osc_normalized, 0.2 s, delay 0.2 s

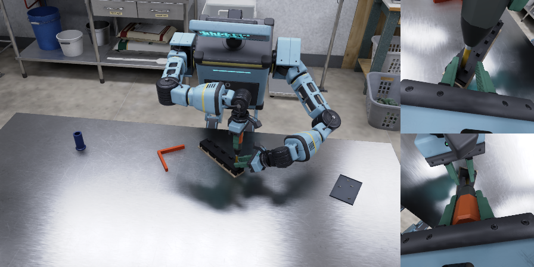R 477 58 164, 1 0 -100, 94 -34 1, 33. L 474 70 55, -29 -81 -50, -94 34 0, 33. Base. Camera 1673 74 1133, -78 -11 -61, -14 99 0

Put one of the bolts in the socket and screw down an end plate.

[0.002, -0.005, -0.008, 0.000, 0.000, 0.000, 1.00, -0.007, -0.002, -0.006, 0.000, 0.000, 0.000, 0.40, 0.000, 0.000, 0.000]
